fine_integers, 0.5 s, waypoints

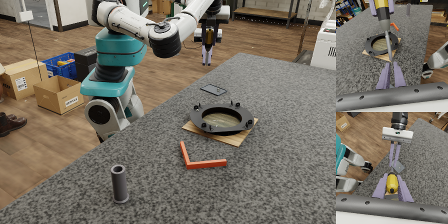R 420 -74 1050, 0 50 -87, 100 0 -1, 29. L 420 21 926, 0 -74 -67, -100 0 0, 13. Base. Camera 377 -1290 1400, -9 87 -49, 99 10 0
42028,-7412,104957,-19305,-19229,-5093,2940,42004,2112,92565,17276,-17263,7592,1259,0,0,0

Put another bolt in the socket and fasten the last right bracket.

43433,-9199,104298,-19561,-19478,-4728,1932,42735,4102,92221,15570,-20629,8143,1259,-1,-4,1
